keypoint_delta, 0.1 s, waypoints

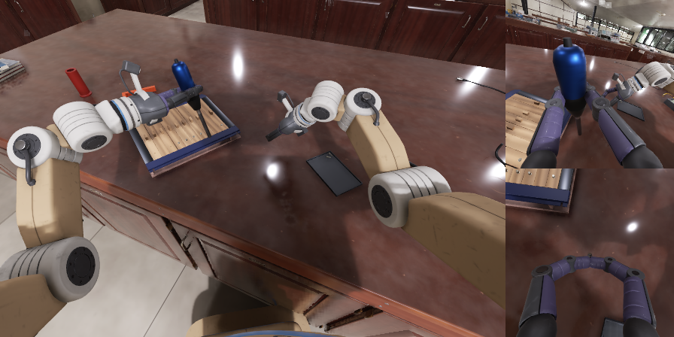R 71 478 535, -38 81 45, 77 0 64, 0, tips 0 -6 129, 0 5 129. L -128 284 470, 70 12 70, 70 -27 -66, 14, tips 0 -9 150, 0 -39 157. Base. Head -8 50. Camera 536, 0 77 64, 100 0 0

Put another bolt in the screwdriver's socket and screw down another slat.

R465508490471476507468476510t500502499i500495497 L486508506500495499522489482t504450458i496565482 B500500500 E503500
